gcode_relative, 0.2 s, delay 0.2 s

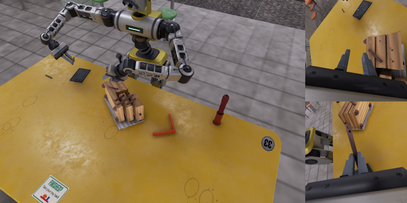R 326 -368 178, 0 81 -58, 97 -14 -19, 9. L 423 -10 234, -1 -74 -67, -54 57 -62, 32. Base. Camera 1130 603 1008, -62 -29 -73, -43 90 0

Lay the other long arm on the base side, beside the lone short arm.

T1 G91 G1 X17.0 Y36.7 Z18.5 A7.3 B-4.7 C1.5 S0.4
T2 G91 G1 X-5.5 Y-20.0 Z11.8 A-8.3 B8.7 C3.8 S32.5
